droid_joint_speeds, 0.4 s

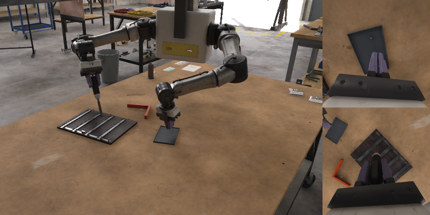R joints 64 58 -60 106 83 -66 -7, 567 -260 212, 39 44 -81, 76 -64 1, 27. L joints 80 22 -100 81 91 -86 -136, 537 104 58, -21 9 -97, 26 96 3, 2. Torso joints 280. Base. Camera 1660 472 705, -85 -31 -43, -35 94 2

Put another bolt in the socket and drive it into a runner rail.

[0.02, -0.23, -0.06, 0.39, -0.37, -0.07, 0.65, 1.00, -0.06, 0.00, 0.10, -0.13, 0.21, -0.03, 1.25, 1.00, 0.013, 0.000, 0.000, 0.000]
